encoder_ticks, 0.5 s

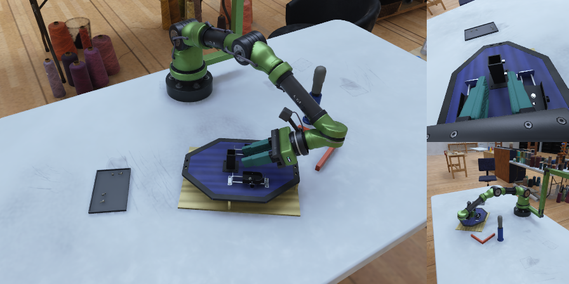R joints -8 71 4 45 -111 150 -106, 473 -64 92, -51 -75 -42, -83 56 0, 32. Camera 1015 -468 768, -64 36 -68, 49 87 -1
1957,2850,2096,2564,787,3757,842,32

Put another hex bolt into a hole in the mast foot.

1947,2834,2071,2565,789,3772,812,32
